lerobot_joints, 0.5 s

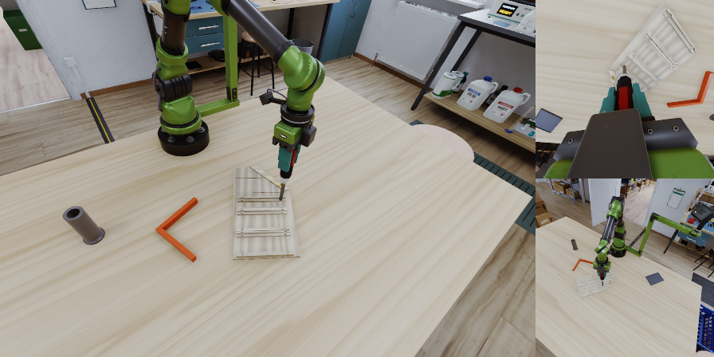R joints -8 20 10 97 -25 75 -21, 404 118 171, 1 0 -100, 34 -94 0, 28. Camera 703 -203 584, -50 44 -74, 59 80 8
{"j1.pos": -8.5, "j2.pos": 19.5, "j3.pos": 9.7, "j4.pos": 96.6, "j5.pos": -24.8, "j6.pos": 75.3, "j7.pos": -21.4, "grip.pos": 30}

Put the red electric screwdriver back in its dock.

{"j1.pos": -5.5, "j2.pos": 19.6, "j3.pos": 9.8, "j4.pos": 95.9, "j5.pos": -22.1, "j6.pos": 76.3, "j7.pos": -25.9, "grip.pos": 0}
